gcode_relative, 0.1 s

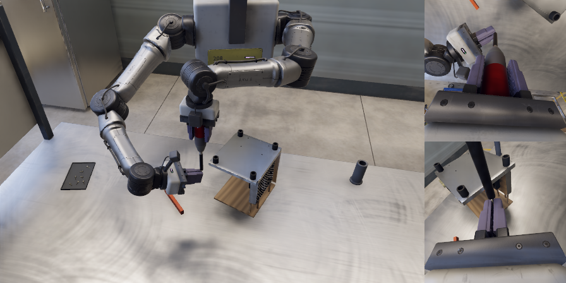R 556 -162 220, -25 94 -25, 97 26 0, 2. L 551 -148 382, 1 0 -100, 31 95 0, 34. Base. Camera 1281 -154 960, -77 4 -64, 6 100 -1

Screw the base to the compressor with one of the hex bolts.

T1 G91 G1 X0.0 Y0.0 Z0.0 A0.0 B0.0 C0.0 S0.0
T2 G91 G1 X0.0 Y0.0 Z-0.3 A0.0 B0.0 C-1.5 S0.0
